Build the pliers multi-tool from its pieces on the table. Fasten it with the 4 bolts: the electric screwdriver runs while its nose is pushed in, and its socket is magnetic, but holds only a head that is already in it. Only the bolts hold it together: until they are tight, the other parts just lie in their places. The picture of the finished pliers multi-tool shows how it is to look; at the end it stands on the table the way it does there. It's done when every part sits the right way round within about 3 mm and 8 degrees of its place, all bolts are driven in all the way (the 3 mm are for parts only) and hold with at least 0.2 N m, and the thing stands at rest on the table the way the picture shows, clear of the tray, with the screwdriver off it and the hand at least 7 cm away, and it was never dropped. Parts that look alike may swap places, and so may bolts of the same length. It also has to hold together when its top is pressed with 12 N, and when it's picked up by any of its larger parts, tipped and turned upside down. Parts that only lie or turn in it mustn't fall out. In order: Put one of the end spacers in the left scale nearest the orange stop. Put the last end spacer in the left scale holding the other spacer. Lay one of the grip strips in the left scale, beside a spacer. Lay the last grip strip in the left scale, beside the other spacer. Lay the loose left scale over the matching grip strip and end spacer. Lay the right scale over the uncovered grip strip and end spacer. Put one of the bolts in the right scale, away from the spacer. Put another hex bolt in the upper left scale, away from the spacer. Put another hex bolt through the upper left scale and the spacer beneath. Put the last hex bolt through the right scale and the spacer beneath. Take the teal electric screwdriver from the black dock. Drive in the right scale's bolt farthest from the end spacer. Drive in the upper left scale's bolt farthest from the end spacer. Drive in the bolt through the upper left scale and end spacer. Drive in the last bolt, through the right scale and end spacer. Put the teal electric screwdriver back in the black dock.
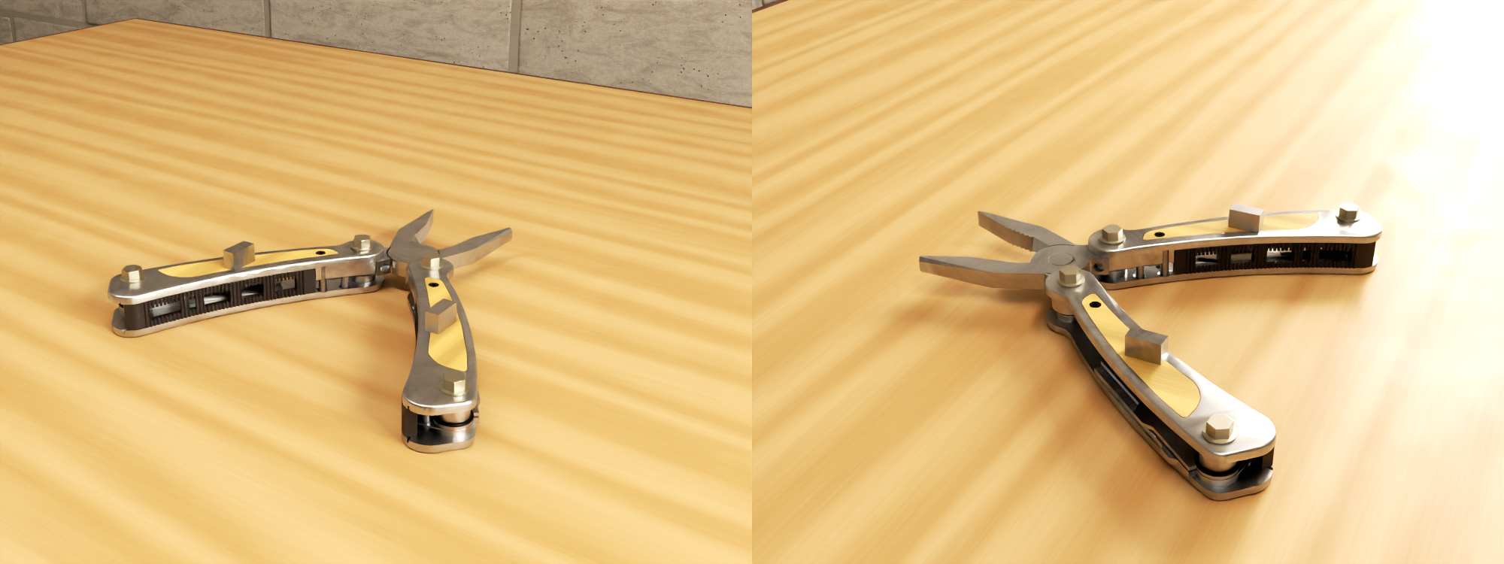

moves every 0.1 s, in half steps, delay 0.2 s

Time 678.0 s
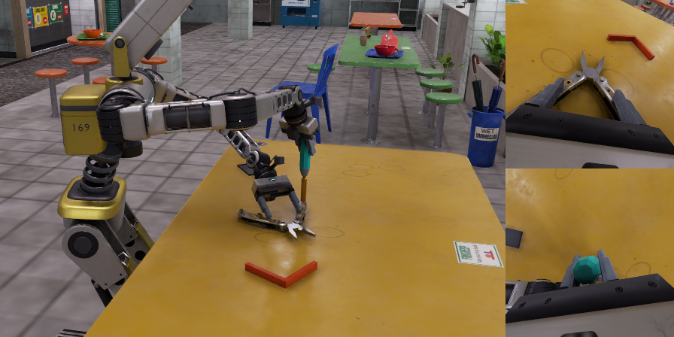C520 R543641678531588536576500435030e492589594 L525680645537550421409500458092e465628744

hold
hold
R500510500
hold
R500510500
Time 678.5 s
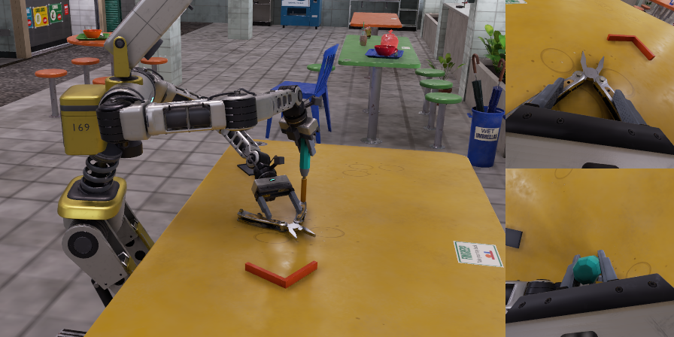C520 R543642678531588536576500435030e492589594 L525680645537550421409500458092e465628744

hold
R500510500
hold
R500510500
hold
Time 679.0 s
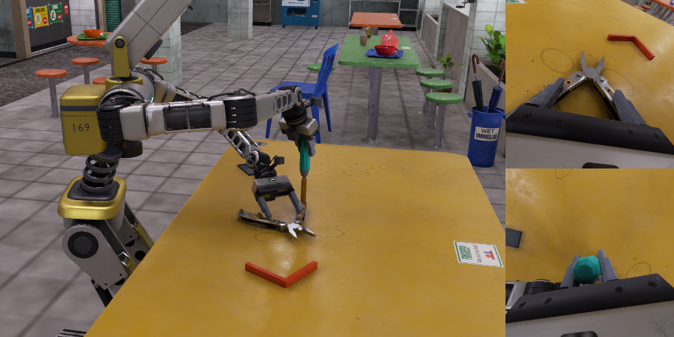C520 R543642678531588536576500435030e492589594 L525680645537550421409500458092e465628744

R502510499
hold
R500510500
R500510500
hold
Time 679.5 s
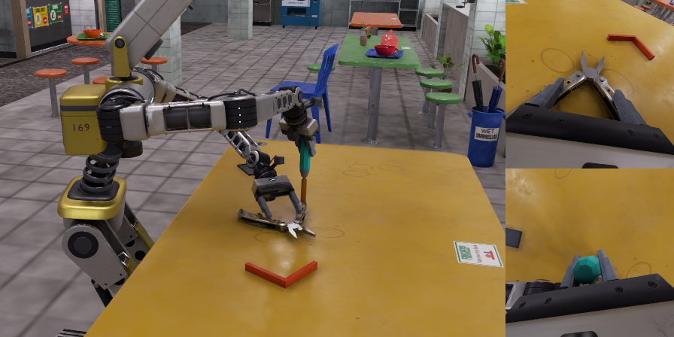C520 R543642678531588536576500435030e492590594 L525680645537550421409500458092e465628744

R502510499
hold
R502510499
R500510500
R500512500
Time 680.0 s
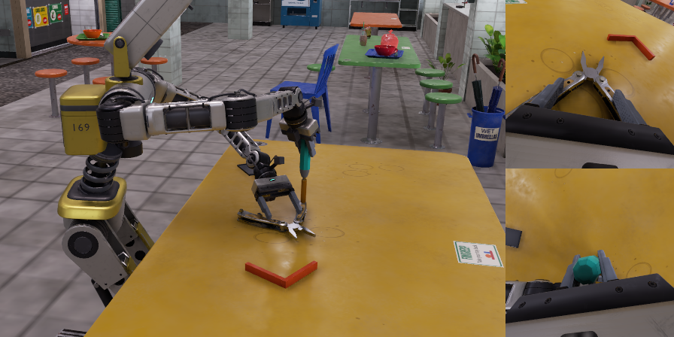C520 R543642678531588536576500435030e492590594 L525680645537550421409500458092e465628744

hold
hold
hold
R500512500
hold
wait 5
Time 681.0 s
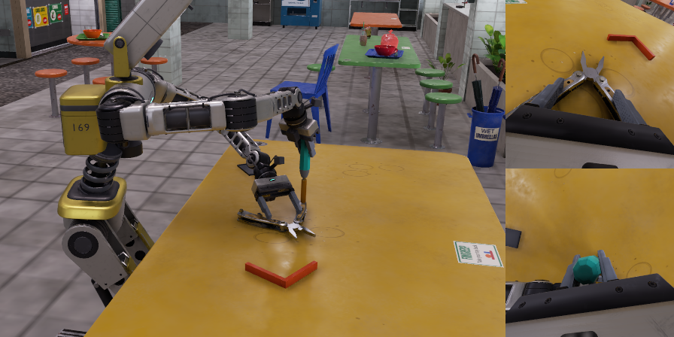C520 R543643678531588536576500435030e492590594 L525680645537550421409500458092e465628744

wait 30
R500510500
R500506500
R500498500
R500490500
R497480492
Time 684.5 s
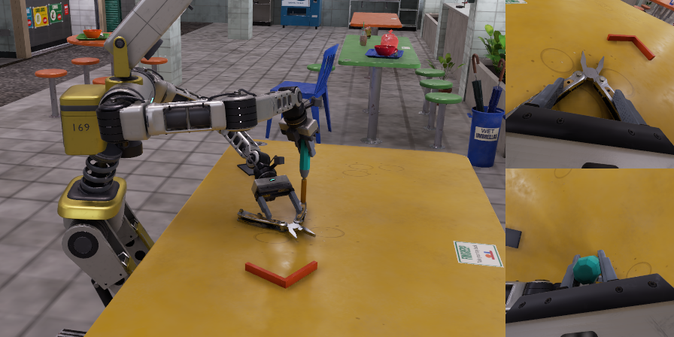C520 R543642678531588536576500435030e492589594 L525680645537550421409500458092e465628744

R496460482500496500500
R491438459498492501500
R487420437500488500500
R481412417500486500500
R475408404500482500500e471462412
